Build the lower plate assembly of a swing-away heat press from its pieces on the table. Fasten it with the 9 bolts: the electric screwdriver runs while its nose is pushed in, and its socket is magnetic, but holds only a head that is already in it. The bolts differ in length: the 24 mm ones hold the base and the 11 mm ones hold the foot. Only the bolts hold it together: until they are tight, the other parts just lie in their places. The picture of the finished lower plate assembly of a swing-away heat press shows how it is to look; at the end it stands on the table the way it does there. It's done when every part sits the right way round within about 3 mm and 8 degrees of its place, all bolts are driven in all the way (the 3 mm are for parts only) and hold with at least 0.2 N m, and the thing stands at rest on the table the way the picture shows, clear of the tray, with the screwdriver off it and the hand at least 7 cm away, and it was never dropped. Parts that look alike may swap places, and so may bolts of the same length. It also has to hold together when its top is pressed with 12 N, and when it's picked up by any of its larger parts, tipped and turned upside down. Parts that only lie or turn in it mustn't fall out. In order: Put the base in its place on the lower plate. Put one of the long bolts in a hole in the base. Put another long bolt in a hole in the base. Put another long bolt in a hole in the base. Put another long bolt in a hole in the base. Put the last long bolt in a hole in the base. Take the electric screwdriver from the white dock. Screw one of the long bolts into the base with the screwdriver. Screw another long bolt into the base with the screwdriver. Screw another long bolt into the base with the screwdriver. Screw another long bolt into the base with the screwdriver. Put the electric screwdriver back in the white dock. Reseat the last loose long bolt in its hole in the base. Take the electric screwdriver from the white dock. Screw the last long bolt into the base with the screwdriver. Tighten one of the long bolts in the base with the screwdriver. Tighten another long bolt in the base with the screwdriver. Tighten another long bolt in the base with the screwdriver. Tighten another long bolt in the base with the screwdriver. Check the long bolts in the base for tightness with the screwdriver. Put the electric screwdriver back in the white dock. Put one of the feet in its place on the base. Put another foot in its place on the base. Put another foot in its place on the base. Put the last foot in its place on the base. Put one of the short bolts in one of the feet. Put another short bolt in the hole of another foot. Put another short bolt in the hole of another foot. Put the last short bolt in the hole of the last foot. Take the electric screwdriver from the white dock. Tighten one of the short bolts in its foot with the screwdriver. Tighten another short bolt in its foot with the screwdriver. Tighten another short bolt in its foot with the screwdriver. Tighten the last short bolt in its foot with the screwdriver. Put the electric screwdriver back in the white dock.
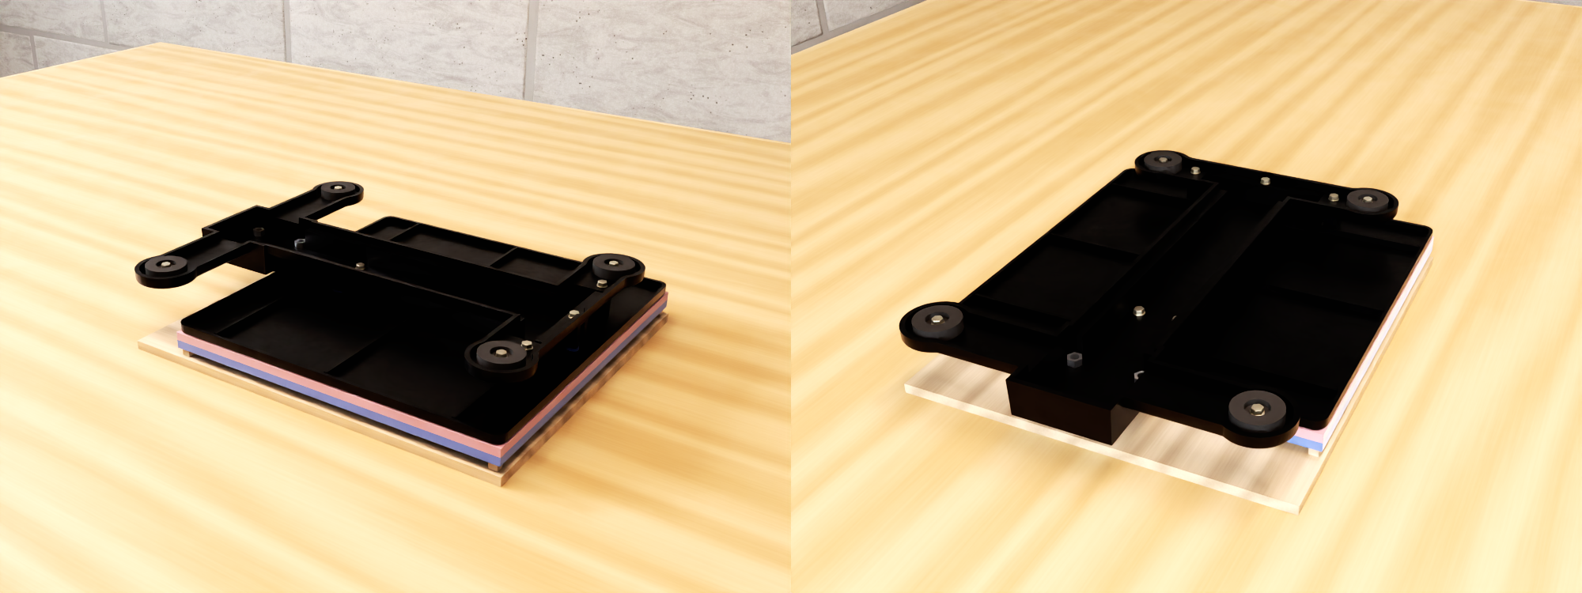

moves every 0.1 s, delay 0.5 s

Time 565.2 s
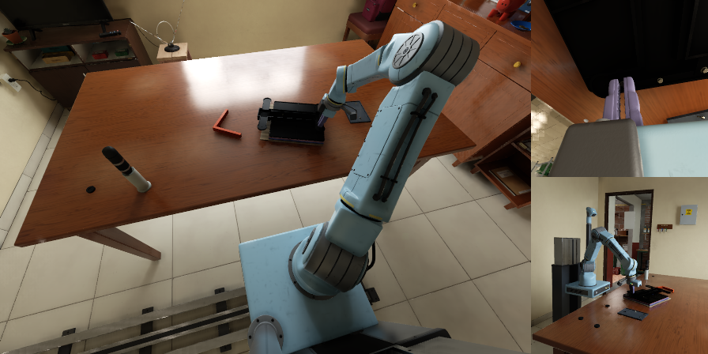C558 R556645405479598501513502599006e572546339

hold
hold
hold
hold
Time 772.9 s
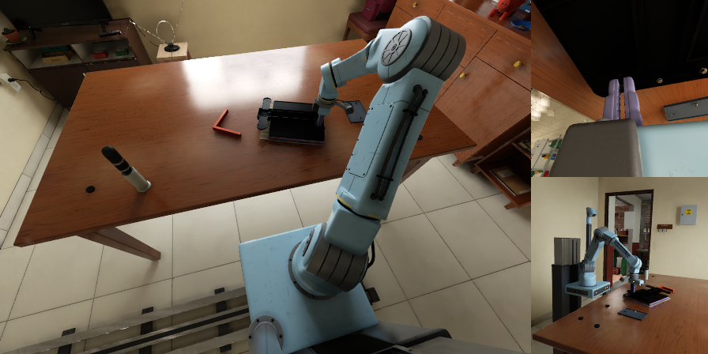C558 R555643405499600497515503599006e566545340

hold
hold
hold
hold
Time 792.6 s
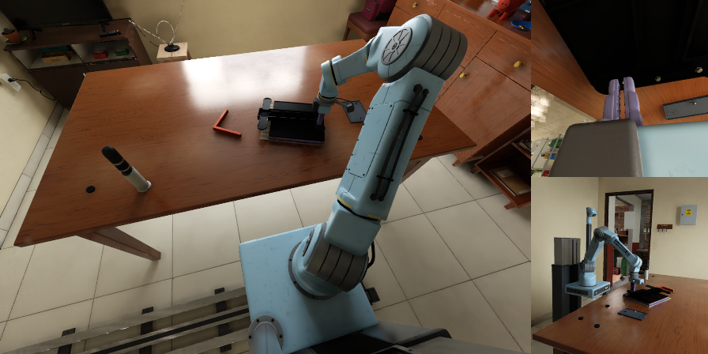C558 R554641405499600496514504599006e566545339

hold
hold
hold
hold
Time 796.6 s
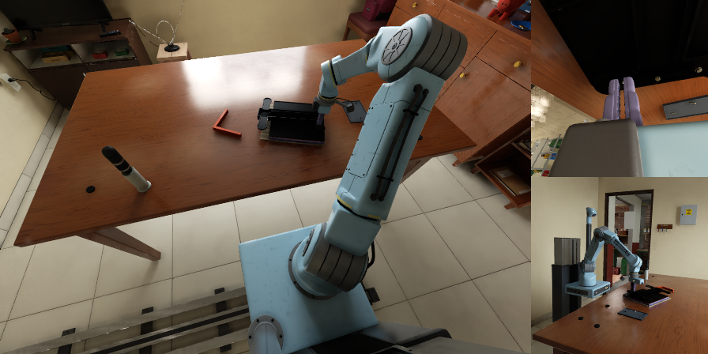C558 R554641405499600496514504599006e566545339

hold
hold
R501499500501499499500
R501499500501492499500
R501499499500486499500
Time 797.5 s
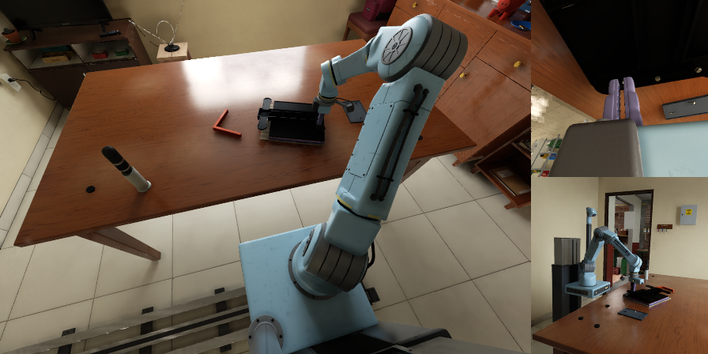C558 R554641405500600497509503600006e566544339

R500499501500517499500
R499499500500518499500
R499499500501518500500
R499499500500517500500
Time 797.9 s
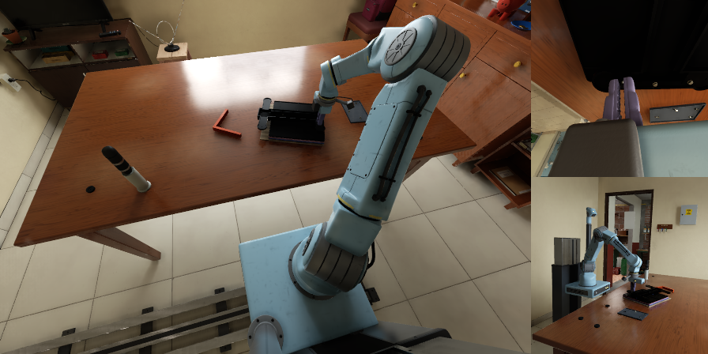C558 R554641404500600496496504600006e567545339

R499499500499517500500
R499499500499514500500
R499499499500502500500
R500500499500489500500
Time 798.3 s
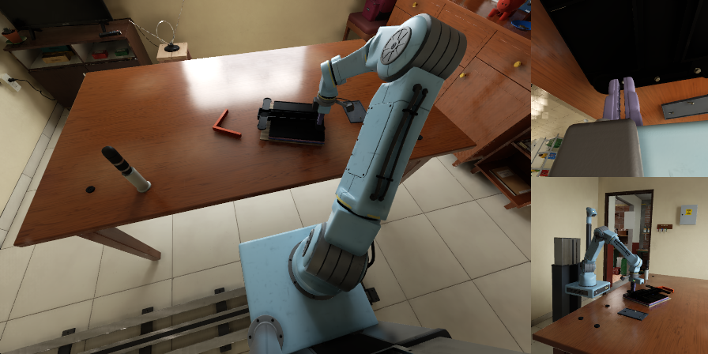C558 R554641405499600497519503598006e565544339

R500500499500483500500
R500500499500484500500
R500500499500490500500
hold
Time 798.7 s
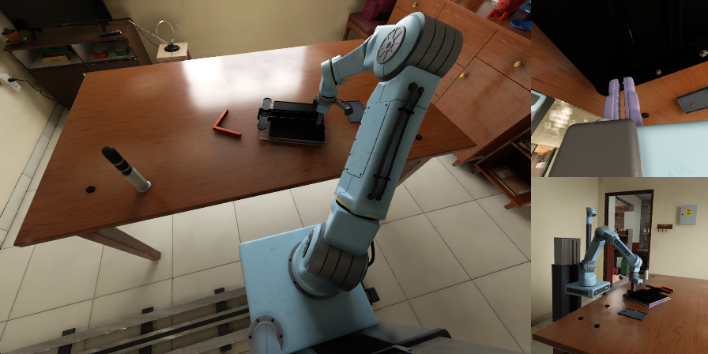C558 R554641405499600497532503595006e563544339

hold
hold
hold
hold
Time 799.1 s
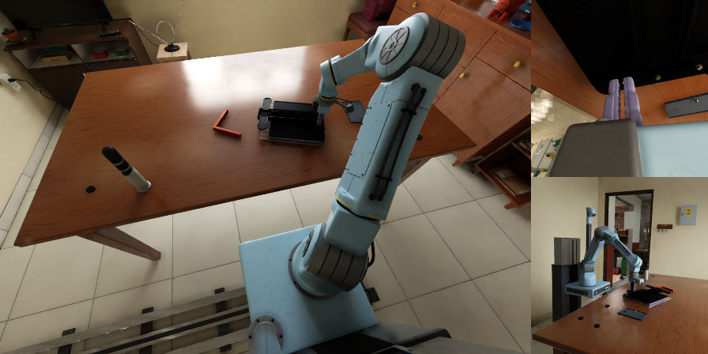C558 R554641405500600497514503599006e565544339

hold
hold
hold
hold
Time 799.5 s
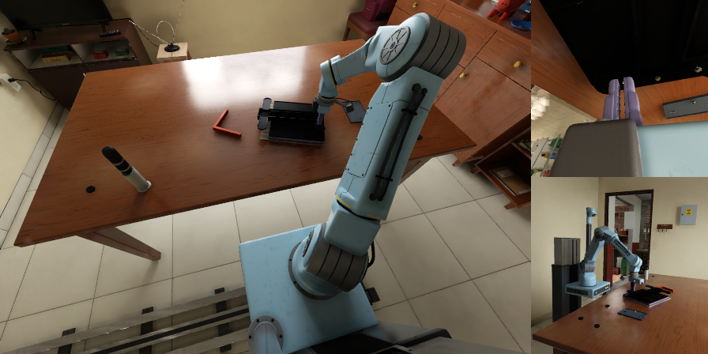C558 R554641405500600497514503599006e565544339

hold
hold
hold
hold
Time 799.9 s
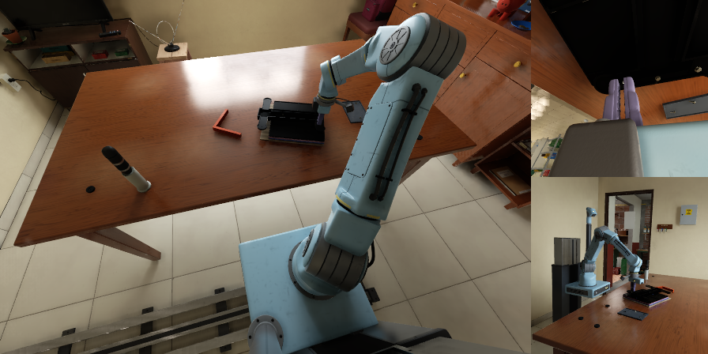C558 R554641405500600497514503599006e565544339

hold
hold
hold
hold
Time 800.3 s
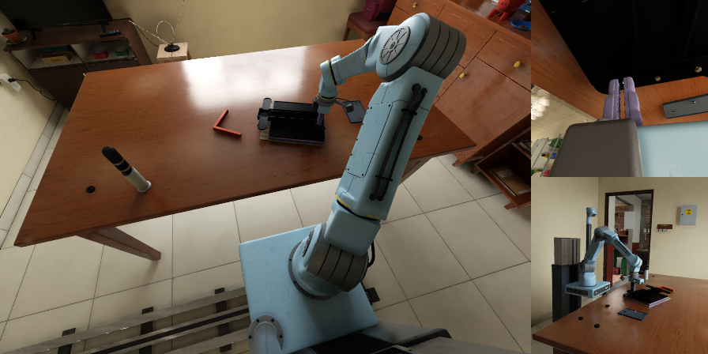C558 R554641405500600497514503599006e565544339

hold
hold
hold
hold
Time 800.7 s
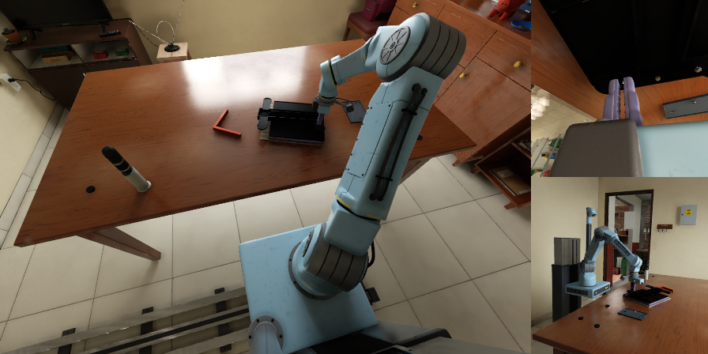C558 R554641405500600497514503599006e565544339

hold
hold
hold
hold
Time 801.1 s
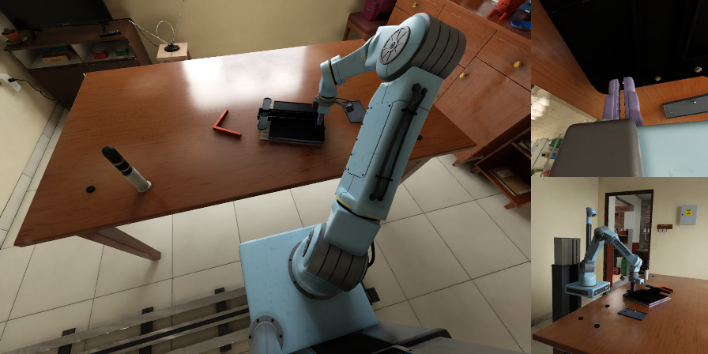C558 R554641405500600497514503599006e565544339

hold
hold
hold
hold
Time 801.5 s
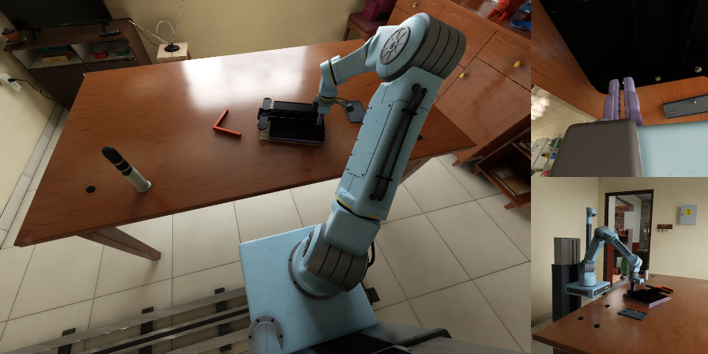C558 R554641405500600497514503599006e565544339

hold
hold
hold
hold
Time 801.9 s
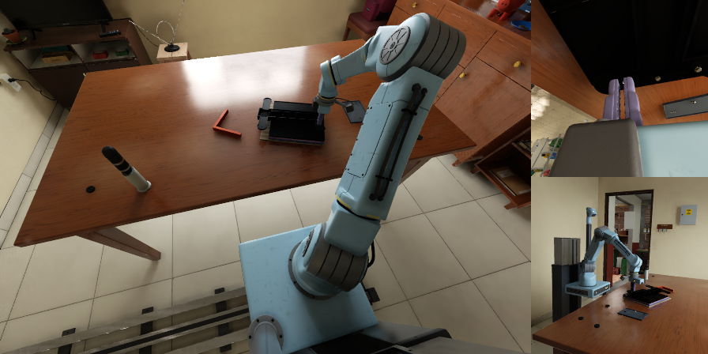C558 R554641405500600497514503599006e565544339

hold
hold
hold
hold
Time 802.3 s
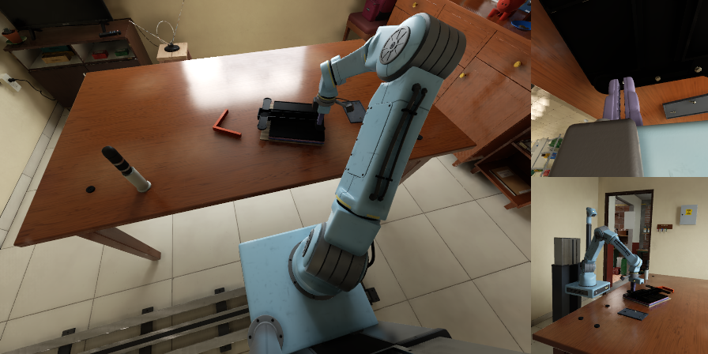C558 R554641405500600497514503599006e565544339

hold
hold
hold
hold
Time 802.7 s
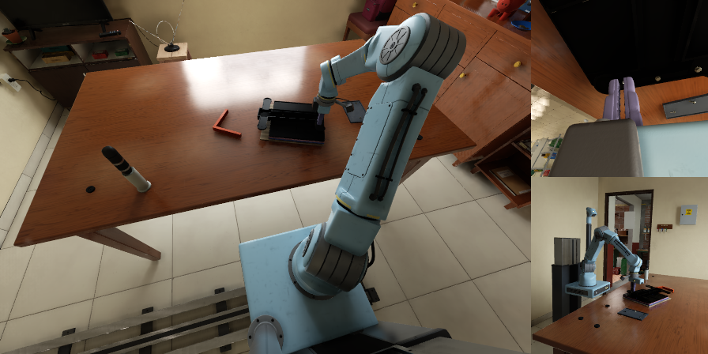C558 R554641405500600497514503599006e565544339

hold
hold
hold
hold
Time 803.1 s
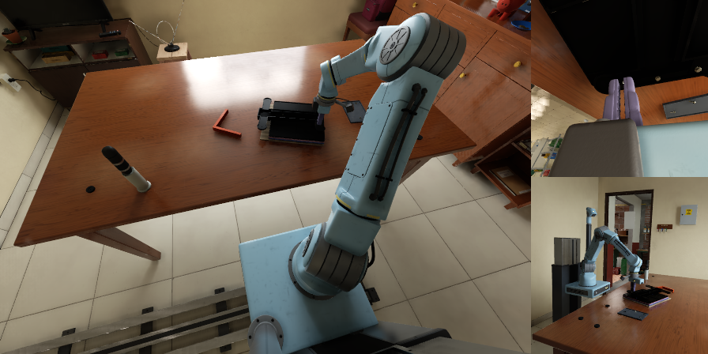C558 R554641405500600497514503599006e565544339

hold
hold
hold
hold
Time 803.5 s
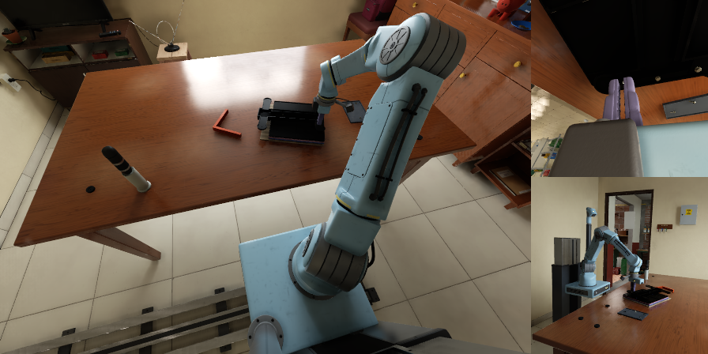C558 R554641405500600497514503599006e565544339

hold
hold
hold
hold
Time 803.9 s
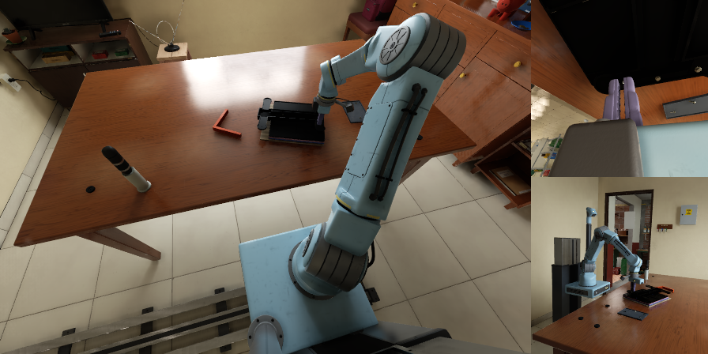C558 R554641405500600497514503599006e565544339

hold
hold
hold
hold
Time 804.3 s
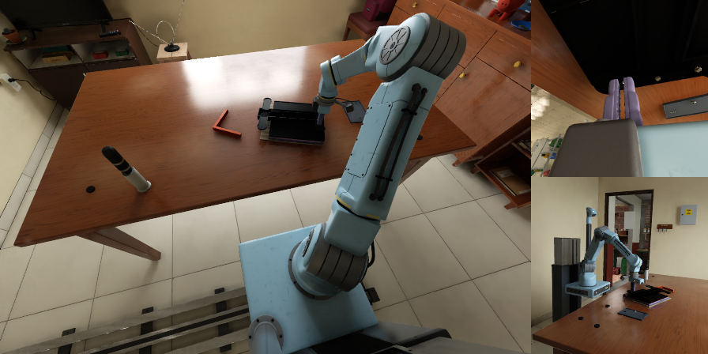C558 R554641405500600497514503599006e565544339

hold
hold
hold
hold
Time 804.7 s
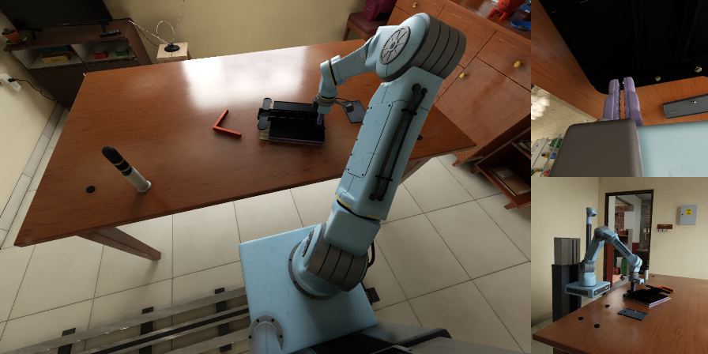C558 R554641405500600497514503599006e565544339

R500499500500498500500
R500499500500493500500
R500499500500489500500
R500499500500487500500
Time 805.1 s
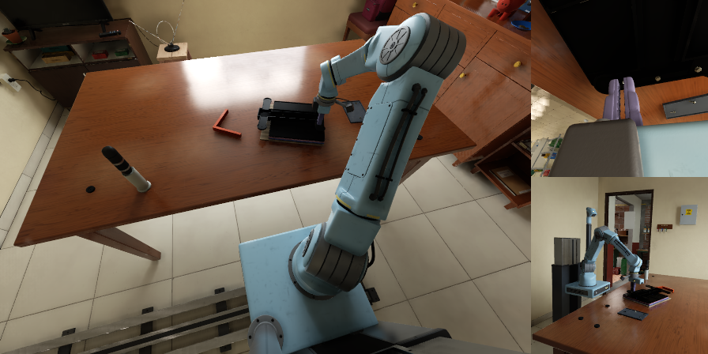C558 R554641405500600497514503599006e565544339

R500499500500489500500e506502498
R500498500501500500500
R499498501501509500500
R499498501500513500500
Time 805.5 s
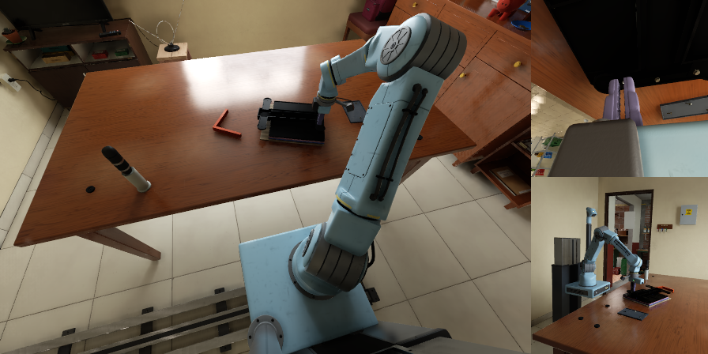C558 R554641405500600496505504600006e565544339

R499498501500514500500
R499498500500515500500
R499498500500514500500
R499498500500514500500
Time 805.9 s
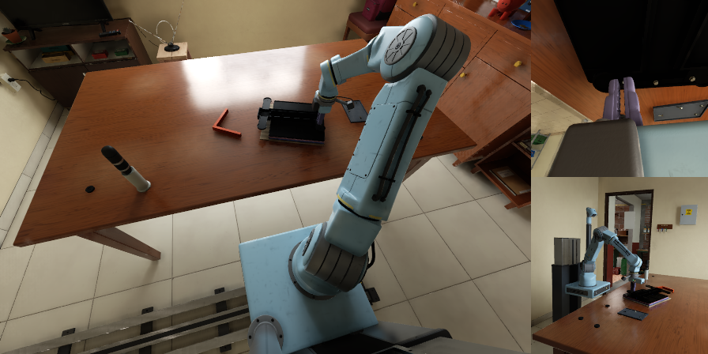C558 R554641405500600497505503600006e566544339

R499497500500510500500
R500497499500500500500
R500498500500491500500
R501498500500487500500
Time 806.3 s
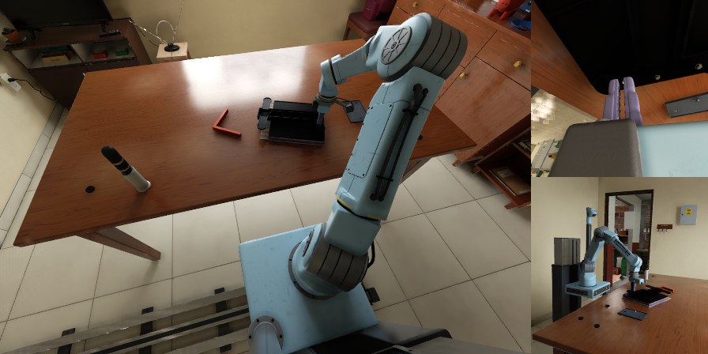C558 R554641405499600497526503597006e565544339

R500498500500487500500
hold
R500498500
hold
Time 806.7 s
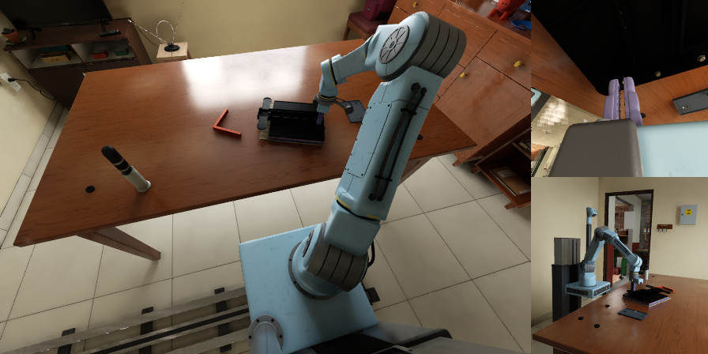C558 R554641405499600497523504597006e564544339

hold
hold
hold
hold
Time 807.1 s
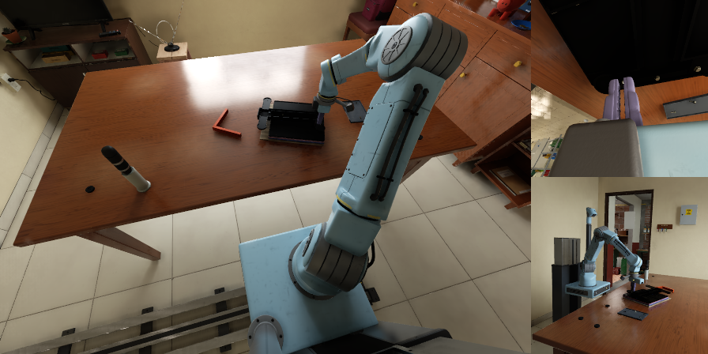C558 R554641405499600496515504599006e565544339

hold
hold
hold
hold
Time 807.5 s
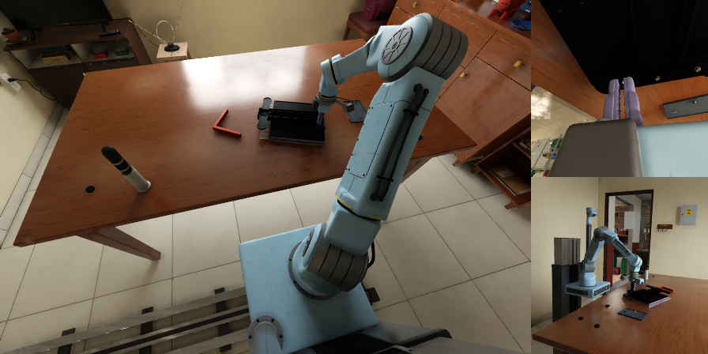C558 R554641405499600496515504599006e565544339

hold
hold
hold
hold
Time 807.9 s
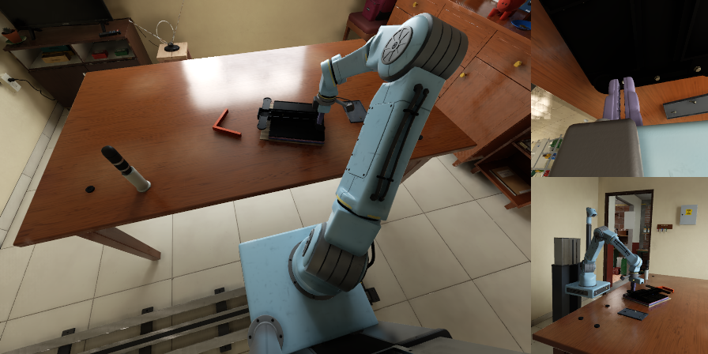C558 R554641405499600496515504599006e565544339

hold
hold
hold
hold
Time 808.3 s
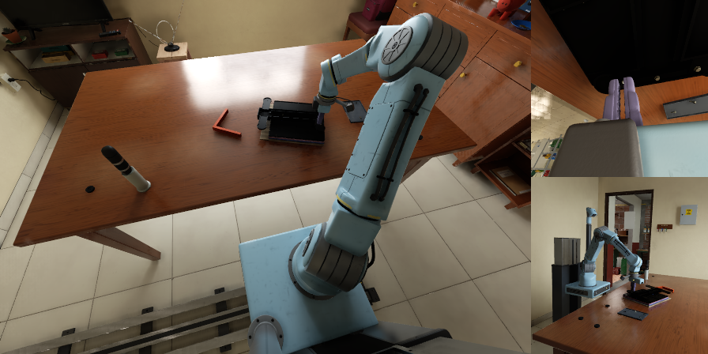C558 R554641405499600496515504599006e565544339

hold
hold
hold
hold
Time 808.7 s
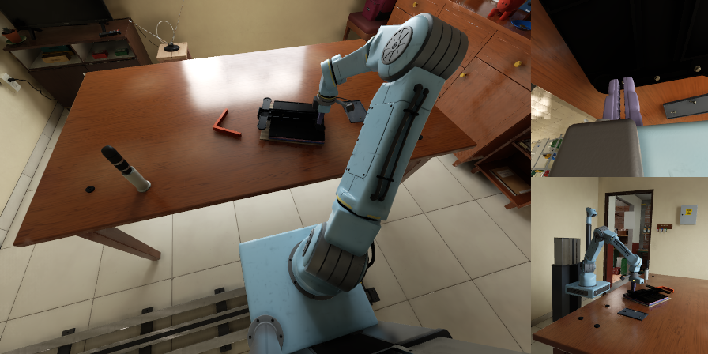C558 R554641405499600496515504599006e565544339

hold
hold
hold
hold
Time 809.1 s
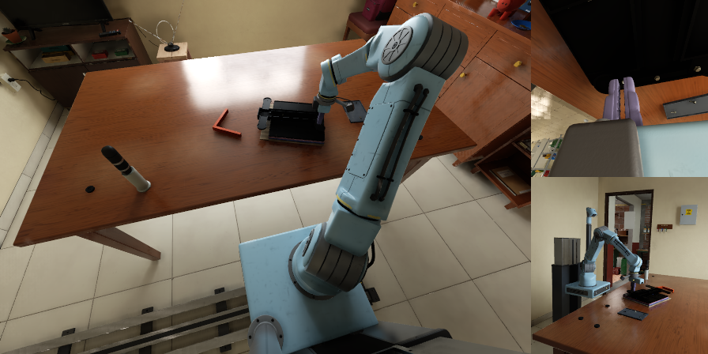C558 R554641405499600496515504599006e565544339

hold
hold
hold
hold
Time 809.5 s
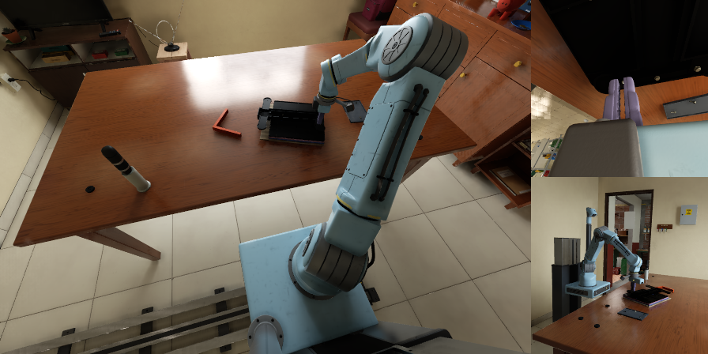C558 R554641405499600496515504599006e565544339

hold
hold
hold
hold
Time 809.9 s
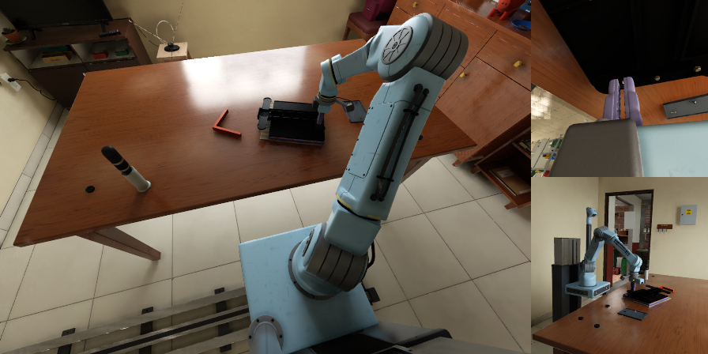C558 R554641405499600496515504599006e565544339

hold
hold
hold
hold
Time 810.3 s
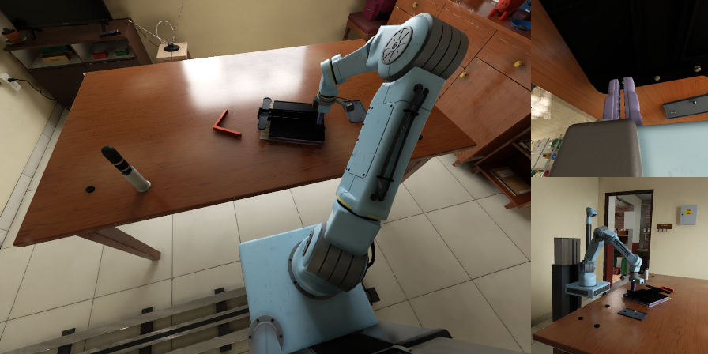C558 R554641405499600497515504599006e565544339

hold
hold
hold
hold
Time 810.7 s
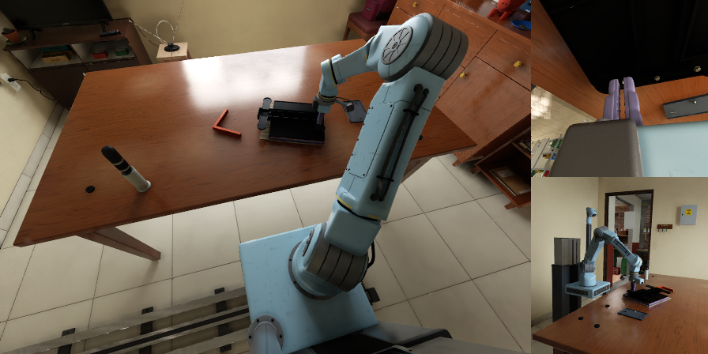C558 R554641405499600497515504599006e565544339

hold
hold
hold
hold
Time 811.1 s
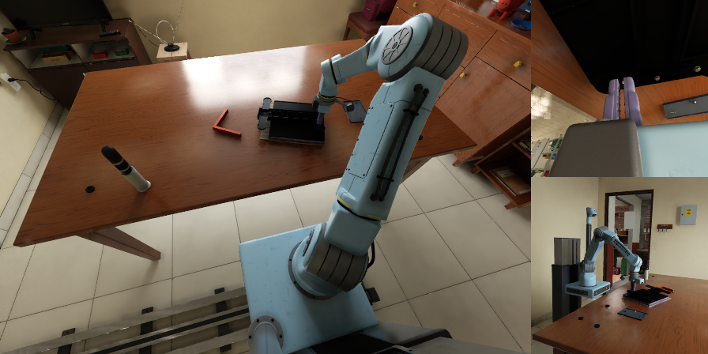C558 R554641405499600497515504599006e565544339

hold
hold
hold
hold
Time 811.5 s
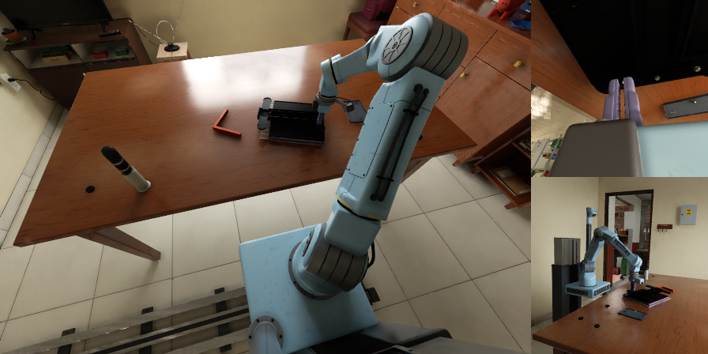C558 R554641405499600497515504599006e565544339

hold
hold
hold
hold
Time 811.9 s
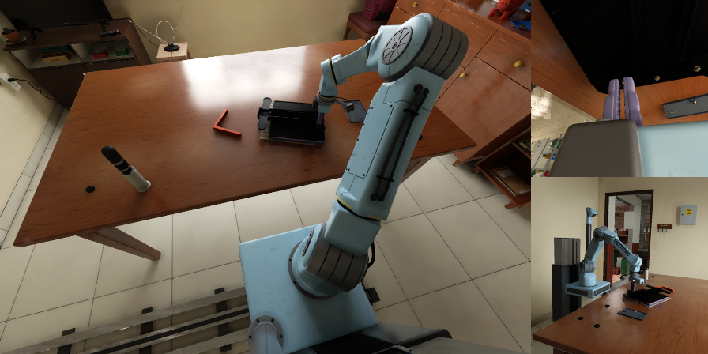C558 R554641405499600497515504599006e565544339

hold
hold
hold
hold
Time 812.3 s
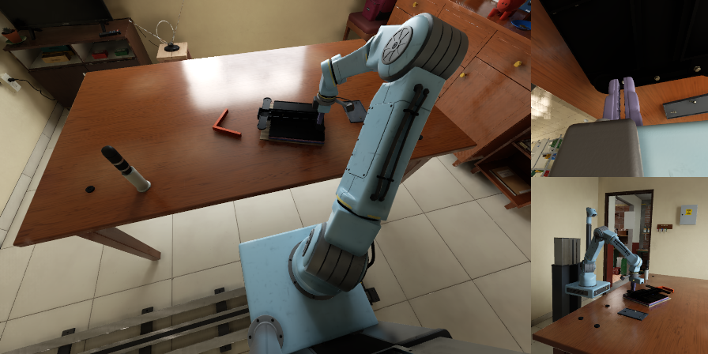C558 R554641405499600497515504599006e565544339

hold
hold
hold
hold
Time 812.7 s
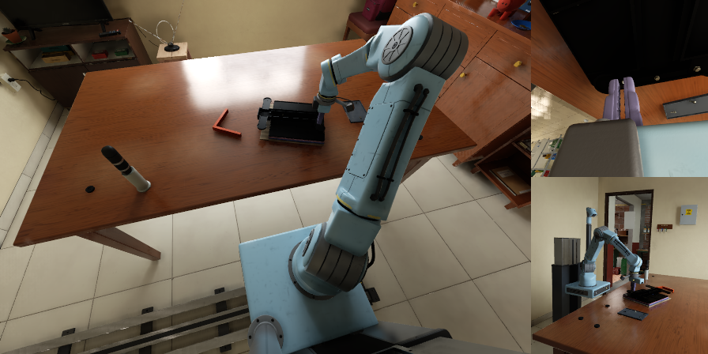C558 R554640405499600497515504599006e565544339

hold
hold
hold
hold
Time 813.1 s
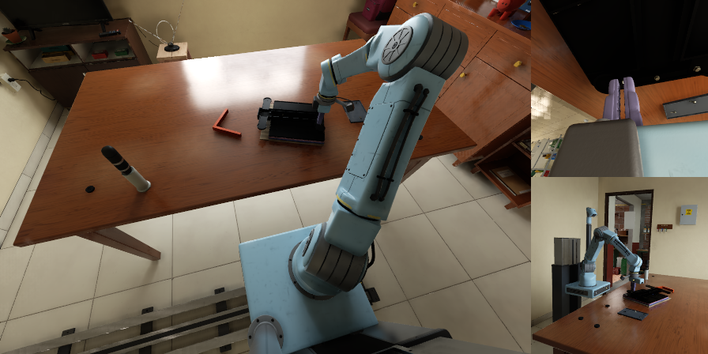C558 R554640405499600497515504599006e565544339

R500499500
R500500499
hold
hold
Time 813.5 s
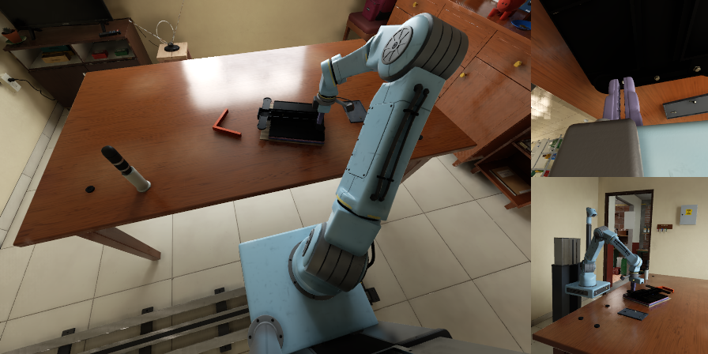C558 R554640405499600497515504599006e565544339

hold
R500501500
hold
hold
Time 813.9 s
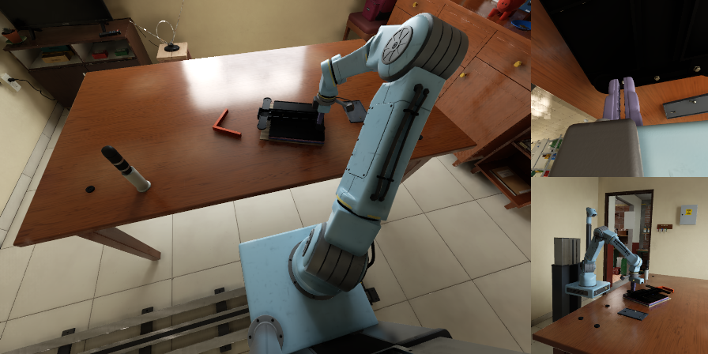C558 R554641405499600497515503599006e565544339

hold
hold
hold
hold
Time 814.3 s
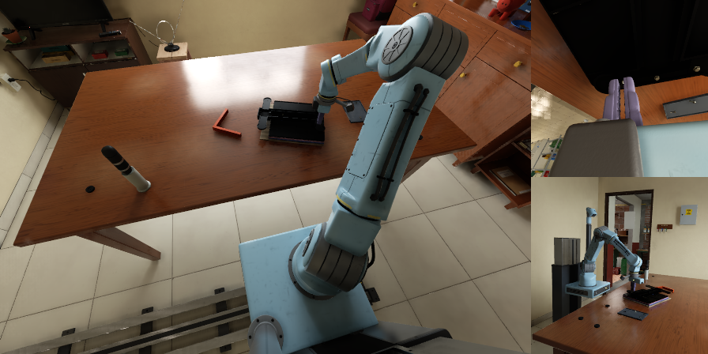C558 R554641405499600497515503599006e565544339

R500500500
hold
hold
hold
